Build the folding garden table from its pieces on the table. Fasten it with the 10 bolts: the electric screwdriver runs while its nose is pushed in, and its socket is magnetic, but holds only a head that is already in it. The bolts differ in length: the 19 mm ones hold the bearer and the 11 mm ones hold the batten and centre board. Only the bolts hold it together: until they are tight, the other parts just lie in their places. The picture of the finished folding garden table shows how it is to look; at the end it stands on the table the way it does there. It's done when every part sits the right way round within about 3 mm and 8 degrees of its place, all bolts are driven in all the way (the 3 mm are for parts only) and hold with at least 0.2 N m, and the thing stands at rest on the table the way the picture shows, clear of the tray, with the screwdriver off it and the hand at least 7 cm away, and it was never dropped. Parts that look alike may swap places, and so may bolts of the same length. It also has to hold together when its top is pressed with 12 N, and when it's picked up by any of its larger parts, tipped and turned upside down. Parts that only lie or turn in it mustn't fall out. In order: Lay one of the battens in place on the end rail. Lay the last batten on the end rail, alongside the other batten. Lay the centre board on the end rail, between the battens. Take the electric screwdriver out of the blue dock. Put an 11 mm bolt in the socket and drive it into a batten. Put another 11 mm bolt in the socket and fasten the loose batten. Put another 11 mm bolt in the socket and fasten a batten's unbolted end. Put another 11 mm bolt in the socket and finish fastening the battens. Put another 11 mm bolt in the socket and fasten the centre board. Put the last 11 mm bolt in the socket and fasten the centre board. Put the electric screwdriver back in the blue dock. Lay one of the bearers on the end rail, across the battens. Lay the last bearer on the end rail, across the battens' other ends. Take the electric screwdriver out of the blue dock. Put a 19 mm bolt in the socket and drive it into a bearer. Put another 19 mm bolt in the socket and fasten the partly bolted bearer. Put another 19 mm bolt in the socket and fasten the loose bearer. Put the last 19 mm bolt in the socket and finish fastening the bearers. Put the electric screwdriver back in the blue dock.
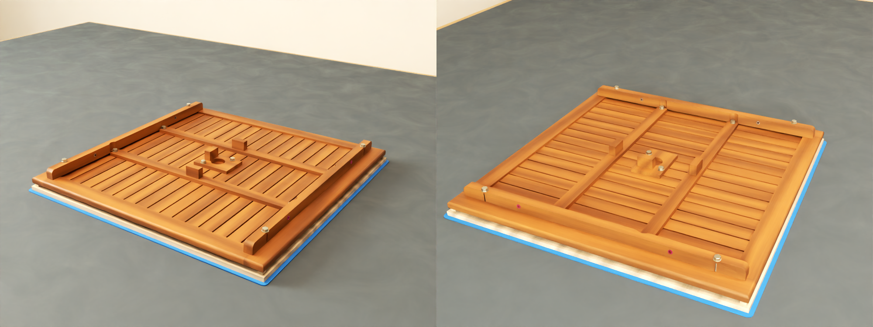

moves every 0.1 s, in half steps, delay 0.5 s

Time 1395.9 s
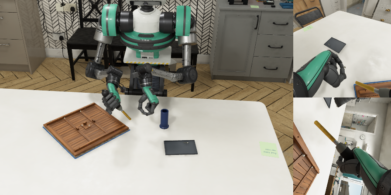C532 R449715562442552438569491428000t536565602i520538569m505536570r491529568l479527567e423721677 L495728578458586472421480558000t518461606i519449608m507455563r490457556l478458552e556717655

R527504477513470473500 L502498518502504504500
R531504482510468473500
R534504488512468474500
R535504494511468476500l498513479
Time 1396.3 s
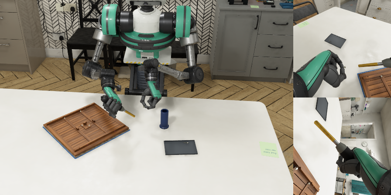C532 R454717555461565435578486439000t536565602i520538569m505536570r491529568l479527567e420716670 L496727589449583476428474564000t518461606i519449608m507455563r490457556l478458552e565721662

R535502497509468475500
R538504501508470477500
R537506505508474481500
R534508517506482487500r498513483
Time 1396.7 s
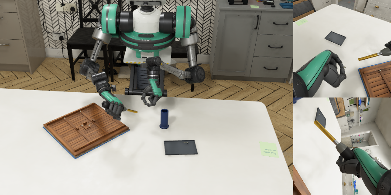C532 R461719550490577437587476456000t536565602i520538569m505536570r491529568l479527567e418711664 L497726594445581479431470566000t518461606i519449608m507455563r490457556l478458552e567722665

R530510527503492492500m501508482
R525510528502496497500
R517508521
R507502512l498513480
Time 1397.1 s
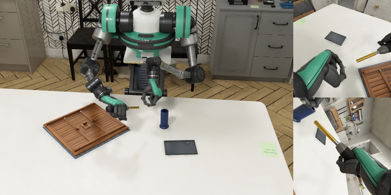C532 R470721549515580442589464474000t536565602i520538569m505536570r491529568l479527567e421708660 L497726594445581479431470566000t518461606i519449608m507455563r490457556l478458552e567722664

hold
hold
Lt501497499
R500496500502500501500m500507482l499514480
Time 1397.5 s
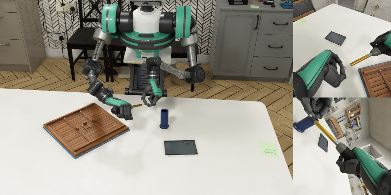C532 R476723553525580446589459480000t536565602i520538569m506536570r491529568l479527567e423710661 L497726594445581479431470566000t518461606i519449608m507455563r490457556l478458552e567722664

hold
hold
hold
hold
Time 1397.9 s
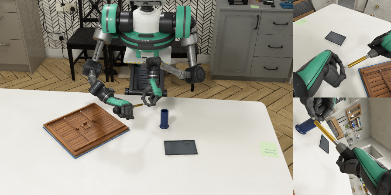C532 R477724554525580446589459480000t536565602i520538569m506536570r491529568l479527567e422710662 L497726594445581479431470566000t518461606i519449608m507455563r490457556l478458552e567722664

Rr498513484l498513481
hold
hold
hold
Rm499507482l498513481
Rr498513483
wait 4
Rm500507482
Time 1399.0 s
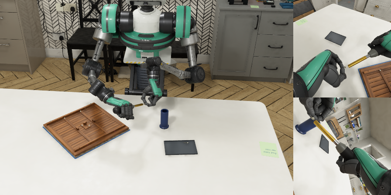C532 R477724554525581446589459480000t536565602i520538569m505536570r491530568l479528567e422710661 L497726594445581479431470566000t518461606i519449608m507455563r490457556l478458552e567722664

hold
Ri502506484
hold
hold
Rl498513481
hold
hold
Ri501507484m501507482
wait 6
Rm500507482
Rr498513482
Ri501507484
hold
hold
hold
R502496501498500499500
R502496501498498496500
R504494500495496490500
R507492497490492482500
R511492498486490477500
R512492496485490476500i500507484 L502498501
R514492497485490476500
R512490496485490476500e515500495
R512490496486490477500m499507482 L499498502
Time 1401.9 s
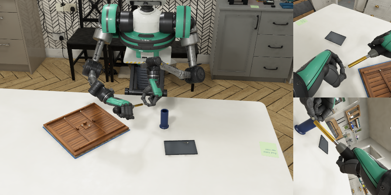C532 R478723554528578445588456482000t536565602i520538569m506536570r491529568l479528567e423711662 L497726594445581479431470566000t518461606i519449608m507455563r490457556l478458552e567722664

R509490497486490477500
R508490498489492481500t497508495
R506494499492494487500i501506483
R504494500497496493500
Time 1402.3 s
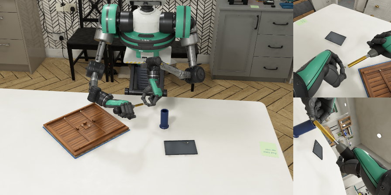C532 R480722553542568440581442492000t536565602i520538569m506536570r491529568l479528567e428713662 L497726594445581479431470566000t518461606i519449608m507455563r490457556l478458552e567722664

R502498501499498497500m500507482
Rr499513482l498513480
R499498502
hold
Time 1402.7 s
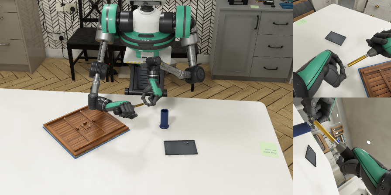C532 R483720552558552437570428505000t536565602i520538569m505536570r491529568l479528567e432712661 L497726594445581479431470566000t518461606i519449608m507455563r490457556l478458552e567722664

Ri502506484
hold
hold
Rt498508495m500507482
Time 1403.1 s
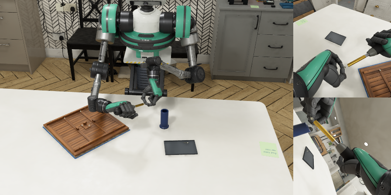C532 R484719552561549437567426508000t536565602i520538569m505536570r491529568l479528567e433712660 L497726594445581479431470566000t518461606i519449608m507455563r490457556l478458552e567722664

hold
hold
hold
Ri501507484
Rr498513483
Rm501507482
hold
hold
hold
hold
Rm500507482
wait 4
Ri500506484
hold
hold
hold
Rm500507482
hold
Ri501506483l499513480
hold
Rl498513480
Rt498508495
hold
hold
Rr498513483
hold
R502498501
R503498502
R505498503501498498500
R506500506499498497500m499507482
R505500508
R505500508
R504498505
R504498505
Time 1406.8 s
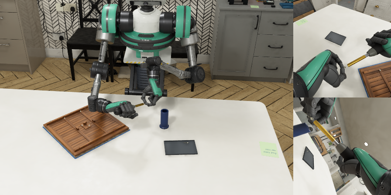C532 R484719552561549437567426508000t536565602i520538569m506536570r491529568l479528567e433712660 L497726594445581479431470566000t518461606i519449608m507455563r490457556l478458552e567722664

Ri502506484m500507482l498513481
R501498503
R501498503499500497500
R503494502494496491500
